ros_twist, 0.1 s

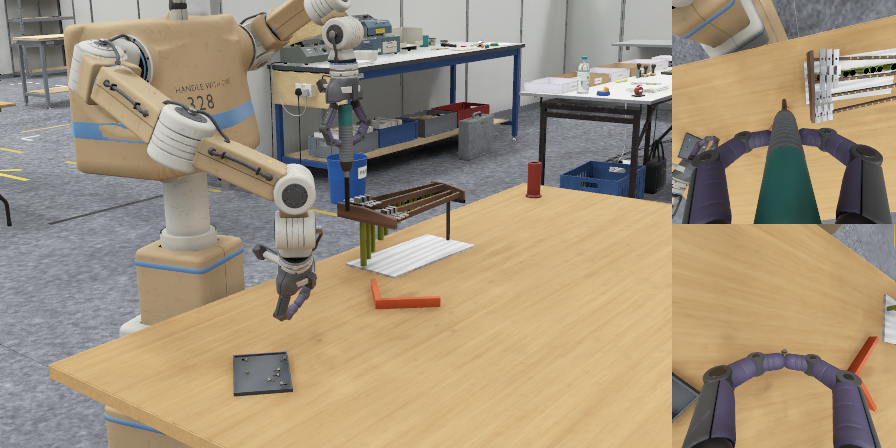R 380 -213 51, -28 50 -82, 22 87 45, 0, tips 0 -7 130, 0 7 130. L 353 94 302, 0 0 -100, 42 91 0, 24, tips 0 22 130, 0 -19 130. Base. Camera 1088 -1554 640, -40 87 -27, 91 41 -3

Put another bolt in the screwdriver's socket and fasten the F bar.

right_twist: {linear: {x: -0.009, y: 0.096, z: 0.019}, angular: {x: 0.37, y: 0.20, z: -0.39}}
right_gripper: {position: 0.000}
right_thumb: {thumb_x: 0.000, thumb_y: 0.000, thumb_z: 0.000}
right_index: {index_x: 0.000, index_y: 0.000, index_z: 0.000}
left_twist: {linear: {x: 0.003, y: 0.003, z: -0.001}, angular: {x: 0.00, y: 0.00, z: 0.00}}
left_gripper: {position: 0.009}
left_thumb: {thumb_x: 0.000, thumb_y: 0.000, thumb_z: 0.000}
left_index: {index_x: 0.000, index_y: 0.000, index_z: 0.000}
cmd_vel: {linear: {x: 0.000, y: 0.000}, angular: {z: 0.00}}
